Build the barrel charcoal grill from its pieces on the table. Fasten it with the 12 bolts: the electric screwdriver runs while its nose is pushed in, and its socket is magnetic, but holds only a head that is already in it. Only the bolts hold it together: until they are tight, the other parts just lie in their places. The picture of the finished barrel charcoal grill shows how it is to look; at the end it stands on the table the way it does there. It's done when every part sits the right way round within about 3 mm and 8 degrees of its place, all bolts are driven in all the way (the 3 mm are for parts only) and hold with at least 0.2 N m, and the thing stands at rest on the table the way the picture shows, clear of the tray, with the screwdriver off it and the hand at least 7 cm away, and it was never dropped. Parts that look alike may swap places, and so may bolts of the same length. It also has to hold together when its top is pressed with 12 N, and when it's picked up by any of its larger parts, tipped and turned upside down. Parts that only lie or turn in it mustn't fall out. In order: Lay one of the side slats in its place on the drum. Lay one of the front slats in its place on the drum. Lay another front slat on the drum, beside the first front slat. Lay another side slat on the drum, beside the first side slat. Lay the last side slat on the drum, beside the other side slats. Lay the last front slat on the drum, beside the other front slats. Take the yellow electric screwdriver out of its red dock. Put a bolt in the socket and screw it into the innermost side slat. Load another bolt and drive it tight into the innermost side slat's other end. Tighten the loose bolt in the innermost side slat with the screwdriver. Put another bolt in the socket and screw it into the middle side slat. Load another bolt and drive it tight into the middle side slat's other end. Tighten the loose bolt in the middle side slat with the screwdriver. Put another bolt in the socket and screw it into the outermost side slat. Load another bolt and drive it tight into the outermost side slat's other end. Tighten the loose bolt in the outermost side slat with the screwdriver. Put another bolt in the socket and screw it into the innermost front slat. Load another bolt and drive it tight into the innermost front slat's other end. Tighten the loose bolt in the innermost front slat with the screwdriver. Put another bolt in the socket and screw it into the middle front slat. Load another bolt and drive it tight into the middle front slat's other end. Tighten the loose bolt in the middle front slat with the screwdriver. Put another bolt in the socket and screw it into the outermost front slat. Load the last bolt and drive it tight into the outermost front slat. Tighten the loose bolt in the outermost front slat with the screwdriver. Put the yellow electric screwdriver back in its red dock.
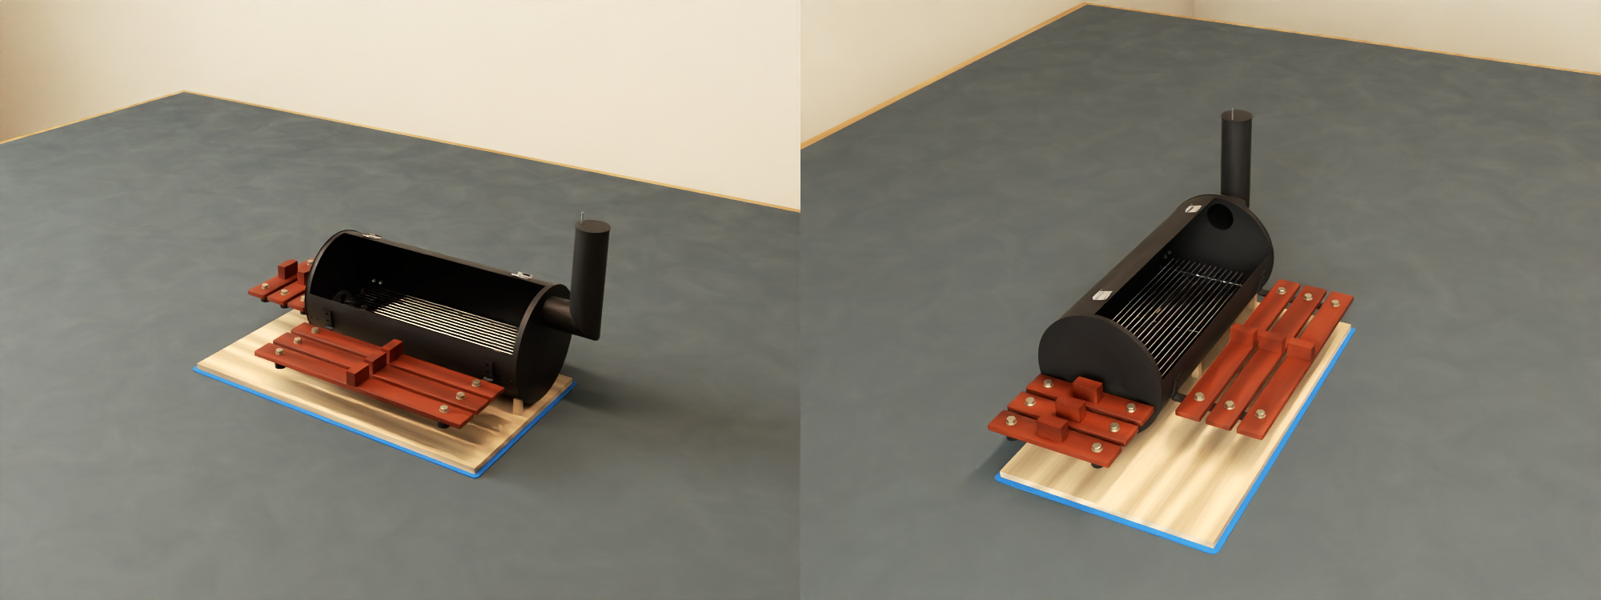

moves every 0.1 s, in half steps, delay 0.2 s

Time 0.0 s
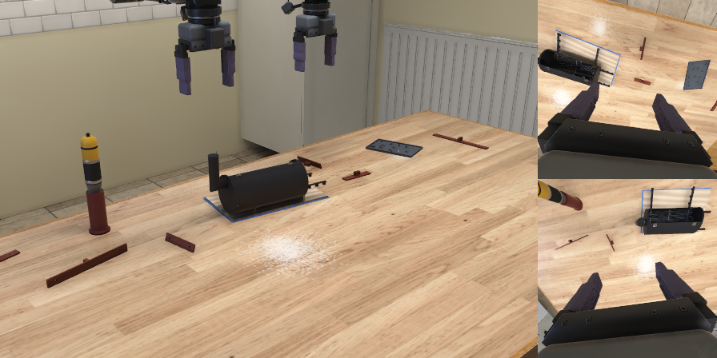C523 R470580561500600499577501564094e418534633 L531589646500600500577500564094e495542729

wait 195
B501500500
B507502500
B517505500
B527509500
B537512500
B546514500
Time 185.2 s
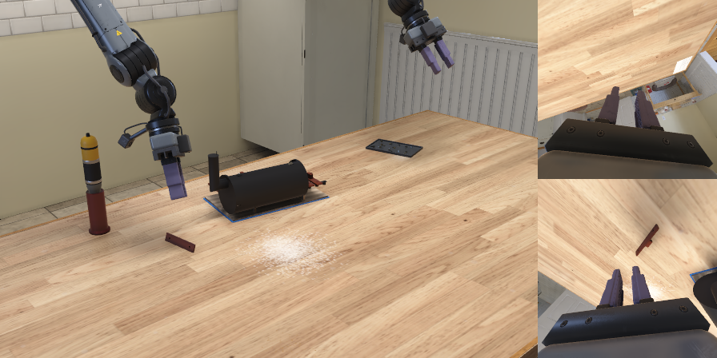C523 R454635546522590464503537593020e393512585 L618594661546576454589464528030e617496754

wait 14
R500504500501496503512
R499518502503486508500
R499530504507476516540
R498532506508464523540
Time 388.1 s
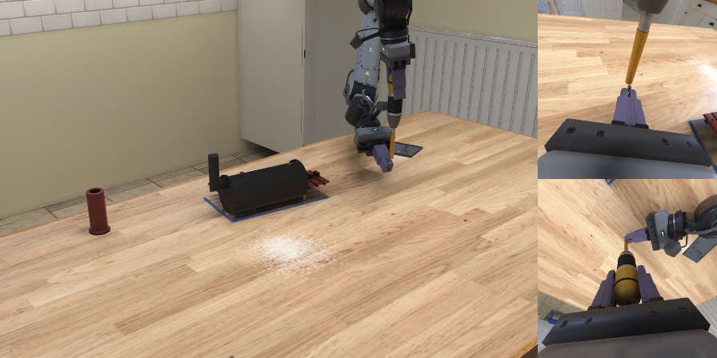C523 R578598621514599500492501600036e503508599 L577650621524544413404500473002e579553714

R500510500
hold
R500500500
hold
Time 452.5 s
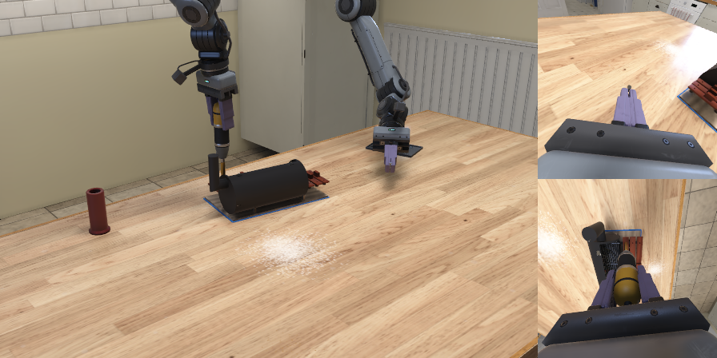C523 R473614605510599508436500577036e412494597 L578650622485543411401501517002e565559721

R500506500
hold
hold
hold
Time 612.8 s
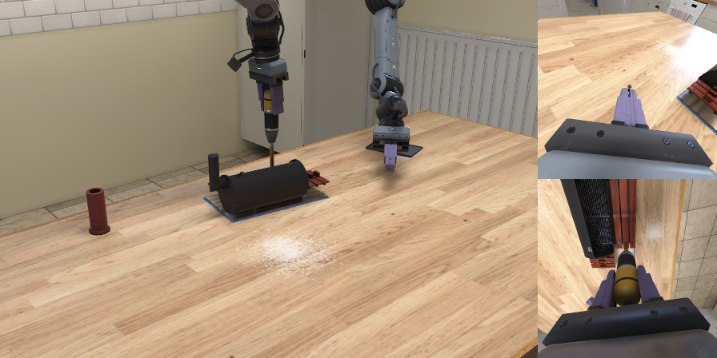C523 R503612629511599507437501578036e444504586 L577649621485543411401501517002e586553724

hold
hold
hold
hold
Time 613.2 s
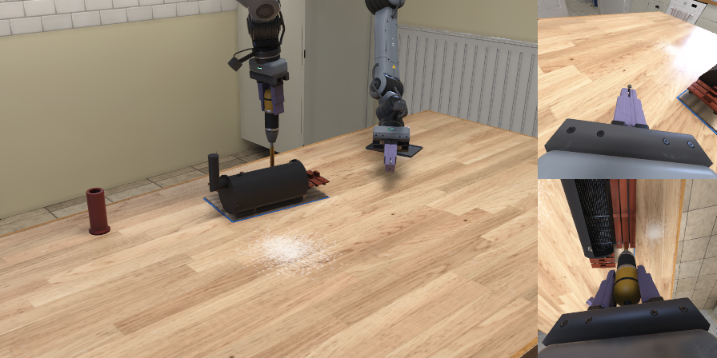C523 R503612629511599507437501577036e444504586 L577649621485543411401501517002e586553724

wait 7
R498500499
R498502499
R498504499
R498506499
R500506500
R500506500
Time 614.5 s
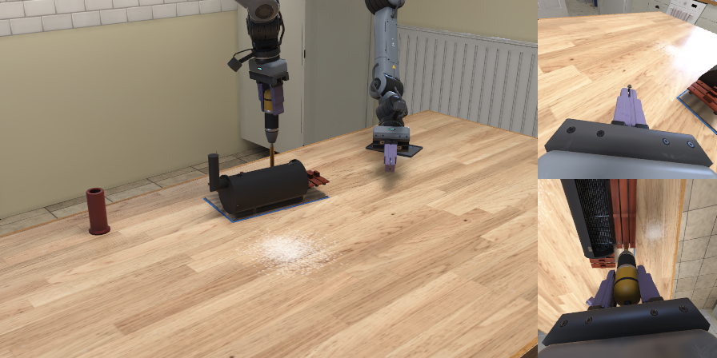C523 R502613629511599507437501577036e444504586 L577649621485543411401501517002e586553724

hold
hold
hold
R498506499
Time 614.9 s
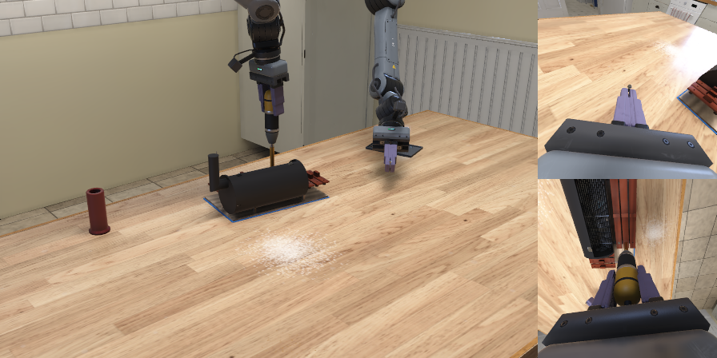C523 R503613629511599507437501577036e444504586 L577649621485543411401501517002e586553724

hold
hold
hold
hold
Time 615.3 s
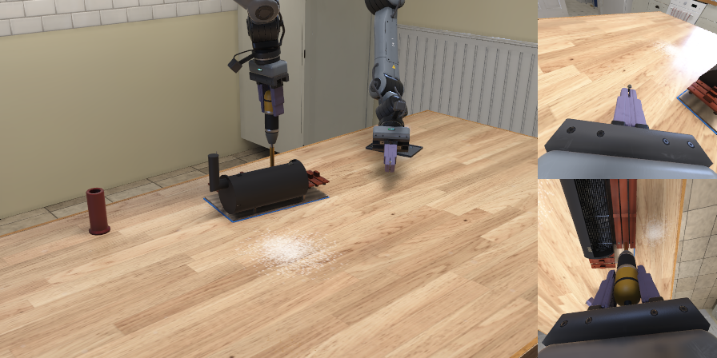C523 R503613629511599507437501577036e444504586 L577649621485543411401501517002e586553724

R499506502
hold
hold
hold
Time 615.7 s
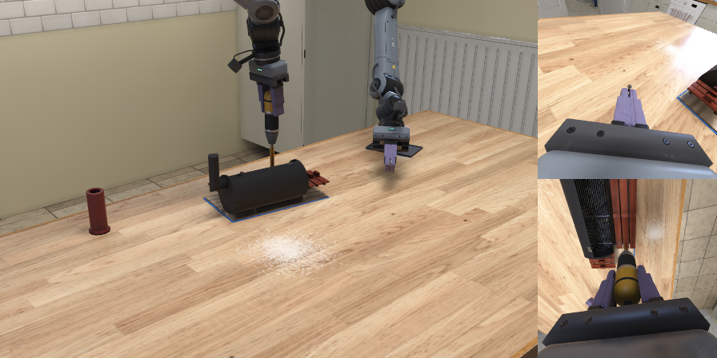C523 R503613629511599507437501577036e444505586 L577649621485543411401501517002e586553724

hold
hold
R498506499
hold
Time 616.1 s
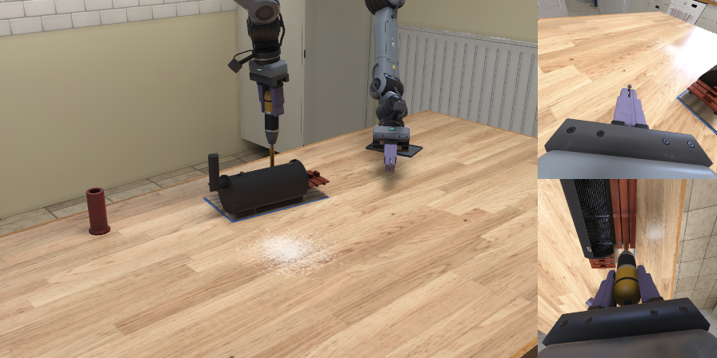C523 R503613629511599507437501577036e444505586 L577649621485543411401501517002e586553724

hold
hold
hold
hold
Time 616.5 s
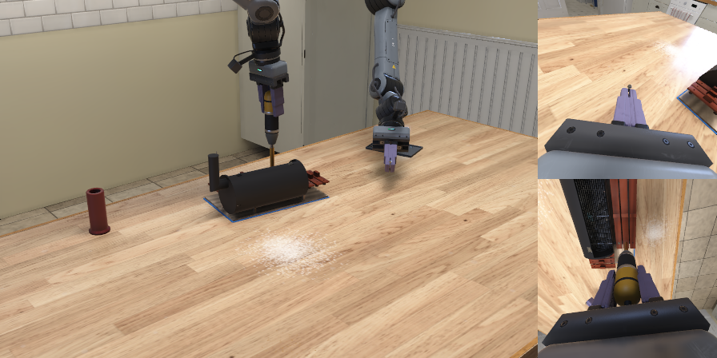C523 R503613629511599507437501577036e444505586 L577649621485543411401501517002e586553724

R499500502
R499498502
R498500499
R498500499
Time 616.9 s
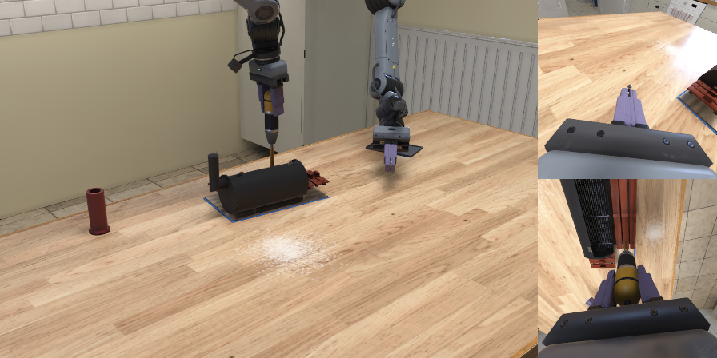C523 R503613629511599507437501577036e444505586 L577649621485543411401501517002e586553724

hold
hold
hold
hold
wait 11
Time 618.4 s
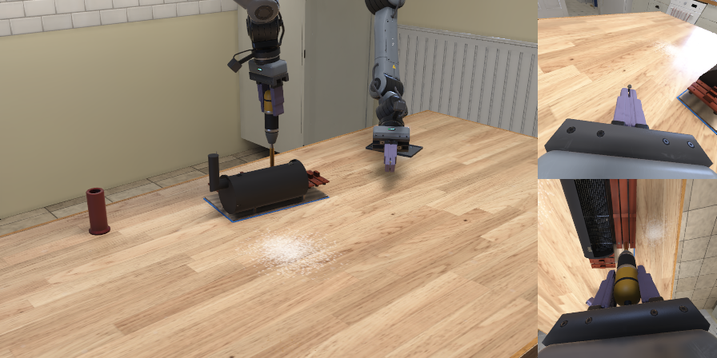C523 R502613629511599507437501577036e444504586 L577649621485543411401501517002e586553724

hold
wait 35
R500496500
R500486500
R504466500
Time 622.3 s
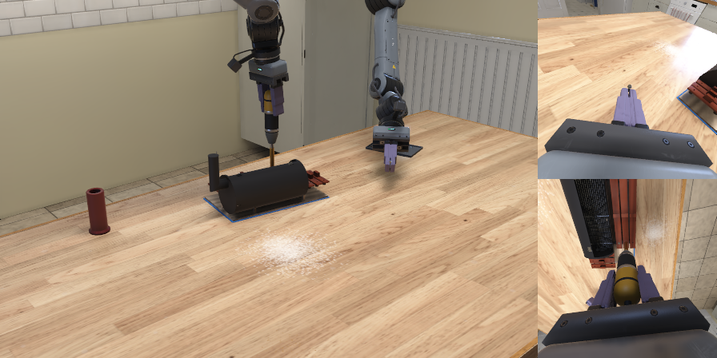C523 R502613629511599507437501577036e444504586 L577649621485543411401501517002e586553724

R516452498503502499500
R550452494507508492500
R581458491509516488500e528484489
R601470490510522487500
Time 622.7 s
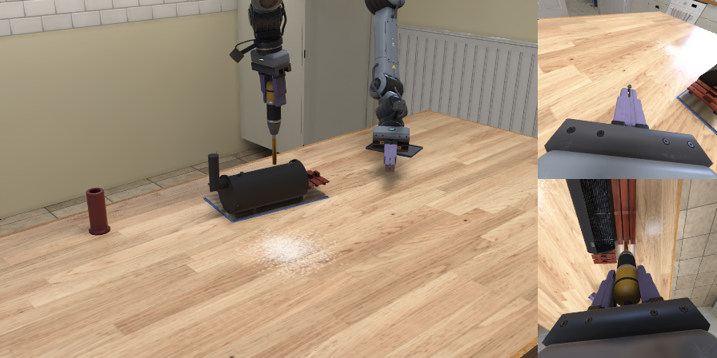C523 R507604629513599510439501579036e444501585 L577649621485543411401500517002e586553724

R609480489508524486500
R607486490507526488500
R606484488504526491500e567506498
R605480485501526496500
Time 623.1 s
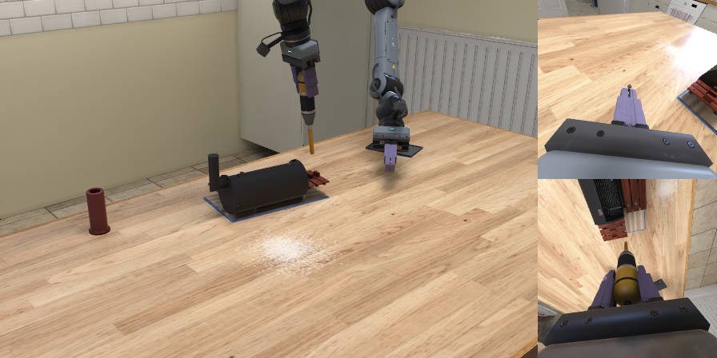C523 R533600627525596512457500590036e456502584 L577649621485543411401501517002e586553724

R605474485498526499500
R600472486498526506500
R599472483496526509500
R599472483497526514500
